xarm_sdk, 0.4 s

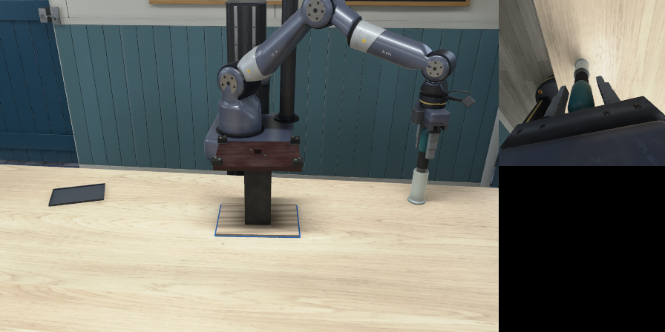R 334 535 158, 0 0 -100, 98 17 0, 56. Base. Camera 1507 202 649, -90 -10 -43, -11 99 -1
arm.set_servo_cartesian([334.3, 534.7, 157.5, -179.8, -0.3, 100.0])
arm.set_gripper_position(434)
base.move(0.0, 0.0, 0.0)

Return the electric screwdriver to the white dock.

arm.set_servo_cartesian([333.6, 534.5, 172.6, -179.9, -0.3, 100.0])
base.move(0.0, 0.1, 0.0)
